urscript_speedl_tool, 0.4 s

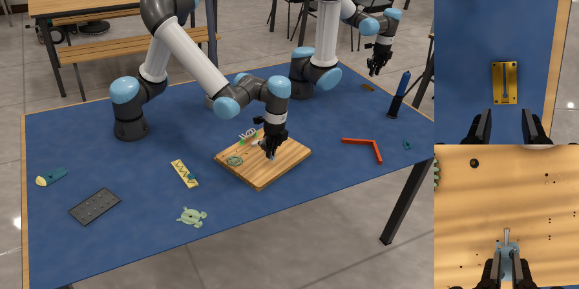R 204 852 1015, 0 100 0, 79 0 62, 10. L 784 825 1609, 0 100 0, 90 0 44, 30. Camera 925, 0 63 78, 100 -1 0

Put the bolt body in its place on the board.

speedl(in_tool([-0.001, -0.001, -0.006, 0.00, 0.00, -0.72]), a=5) # right
rq_move(254) # right
speedl(in_tool([0.000, 0.000, 0.000, 0.00, 0.00, 0.00]), a=5) # left
rq_move(166) # left
